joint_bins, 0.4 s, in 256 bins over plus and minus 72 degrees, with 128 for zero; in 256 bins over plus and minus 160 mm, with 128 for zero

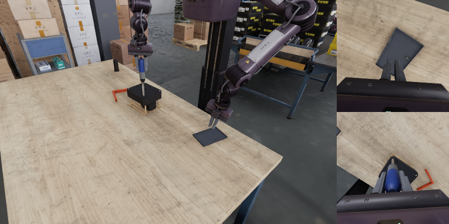R joints 97 9 -117 84 -64 9 121, 483 -13 1045, -1 0 -100, 71 -71 0, 30. L joints 25 69 -73 90 -39 -9 112, 330 354 832, 4 -19 -98, -24 95 -20, 8. Torso joints 920. Base. Camera 962 785 1394, -53 -64 -55, -78 63 1

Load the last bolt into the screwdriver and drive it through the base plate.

128 128 128 128 128 128 128 0 124 124 137 123 119 115 180 21 128 128 128 128
